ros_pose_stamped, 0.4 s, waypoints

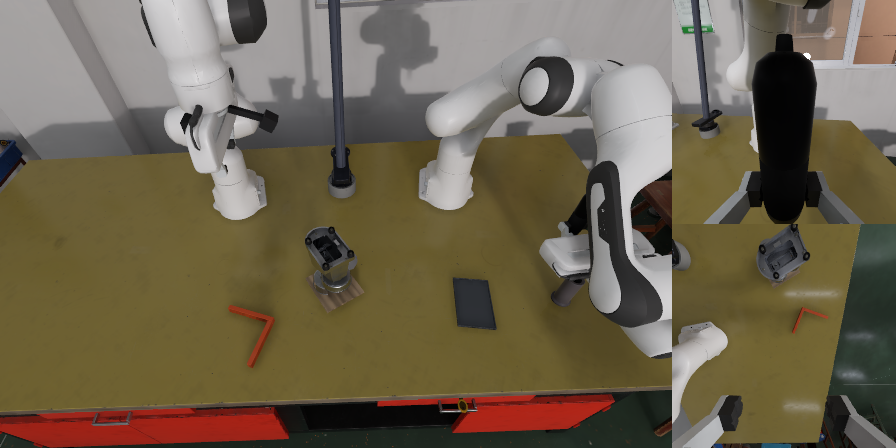R 421 -215 482, 1 0 -100, 100 0 1, 70. L 464 495 284, -99 -11 0, -11 99 -1, 32. Camera 969 -6 884, -67 -2 -74, 2 100 -4
right_pose: {position: {x: 0.4209, y: -0.2153, z: 0.4820}, orientation: {x: 0.708, y: 0.706, z: 0.003, w: 0.002}}
right_gripper: {position: 0.0702}
left_pose: {position: {x: 0.4644, y: 0.4947, z: 0.2841}, orientation: {x: 0.038, y: -0.707, z: 0.043, w: 0.705}}
left_gripper: {position: 0.0322}

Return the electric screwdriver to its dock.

right_pose: {position: {x: 0.4210, y: -0.2147, z: 0.4821}, orientation: {x: 0.708, y: 0.706, z: 0.003, w: 0.003}}
left_pose: {position: {x: 0.4839, y: 0.5716, z: 0.2384}, orientation: {x: -0.113, y: -0.698, z: -0.111, w: 0.699}}
left_gripper: {position: 0.0000}
